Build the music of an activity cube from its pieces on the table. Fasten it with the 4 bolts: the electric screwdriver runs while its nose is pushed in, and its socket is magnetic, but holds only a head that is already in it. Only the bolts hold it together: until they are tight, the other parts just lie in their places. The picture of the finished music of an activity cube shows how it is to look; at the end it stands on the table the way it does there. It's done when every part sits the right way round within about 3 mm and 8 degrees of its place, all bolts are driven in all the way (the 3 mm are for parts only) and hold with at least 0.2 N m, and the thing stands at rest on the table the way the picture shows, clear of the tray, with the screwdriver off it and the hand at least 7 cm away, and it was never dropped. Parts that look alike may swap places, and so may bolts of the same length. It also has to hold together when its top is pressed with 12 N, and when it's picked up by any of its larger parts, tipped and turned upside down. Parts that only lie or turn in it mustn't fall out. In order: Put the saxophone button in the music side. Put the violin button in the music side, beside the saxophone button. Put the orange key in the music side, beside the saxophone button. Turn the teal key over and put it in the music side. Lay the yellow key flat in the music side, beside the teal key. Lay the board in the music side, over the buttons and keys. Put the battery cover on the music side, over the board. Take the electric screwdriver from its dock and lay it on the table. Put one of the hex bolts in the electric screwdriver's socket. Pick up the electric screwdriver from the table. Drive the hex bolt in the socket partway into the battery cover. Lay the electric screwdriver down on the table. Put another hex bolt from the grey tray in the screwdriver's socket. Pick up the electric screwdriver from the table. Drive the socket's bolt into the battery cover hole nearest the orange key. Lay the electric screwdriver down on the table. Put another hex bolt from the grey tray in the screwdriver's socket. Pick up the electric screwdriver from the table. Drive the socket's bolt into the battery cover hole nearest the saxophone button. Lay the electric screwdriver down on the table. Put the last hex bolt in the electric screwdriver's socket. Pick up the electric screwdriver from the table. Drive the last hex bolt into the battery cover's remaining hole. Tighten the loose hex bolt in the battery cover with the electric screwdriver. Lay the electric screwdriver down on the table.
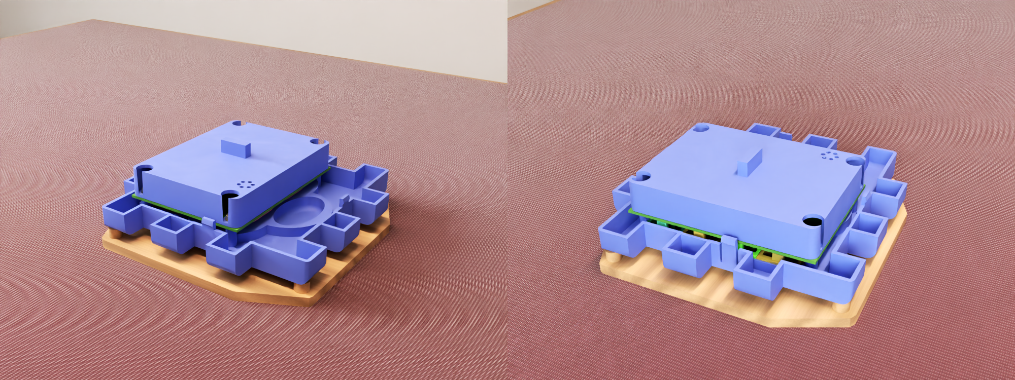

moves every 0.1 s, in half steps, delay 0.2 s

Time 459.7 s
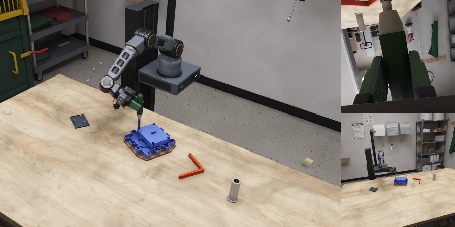C533 R483748643587542475528500596030e481691720

hold
hold
hold
hold
hold
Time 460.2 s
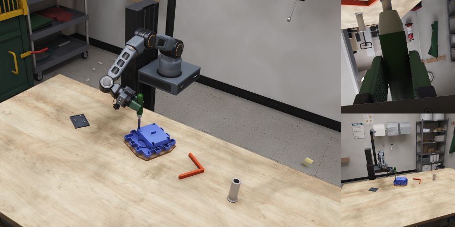C533 R483748643587542475528500596030e481691720

hold
hold
hold
hold
R502504501501498503500
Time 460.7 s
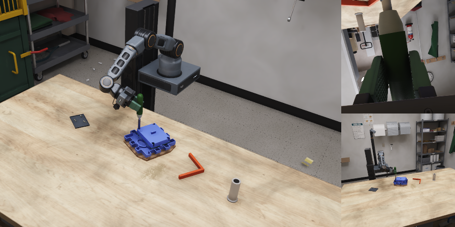C533 R483748643587542475528500596030e481691720

R502500501501496503500
R500498500
R499498502500498500500
R499494502500498500500
R500492500
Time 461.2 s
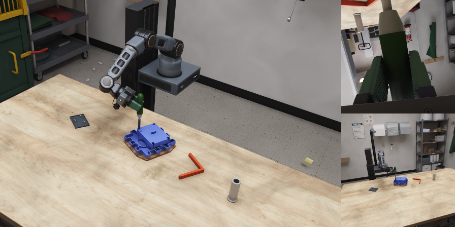C533 R483747643587542476527500596030e481691720

R500490500
R499490502
R499494502
R500496500
hold
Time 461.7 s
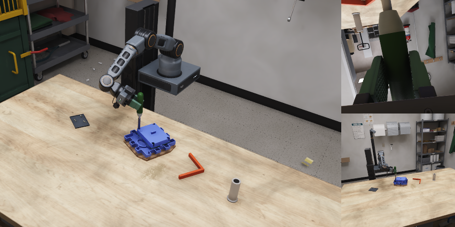C533 R483746643587543477526500597030e481690720

hold
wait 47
R500496500
R500490500
R500482500
R499474502502500501500
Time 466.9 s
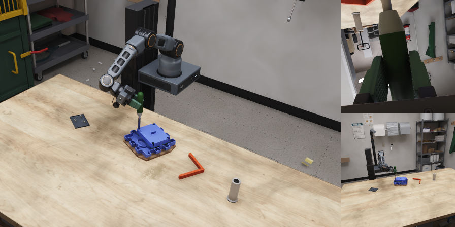C533 R483745643588542477526499597030e481690720

R494476506507502505500
R487490512517502512500
R478510520529504521500
R471530528538506530500
R464546536544508539500
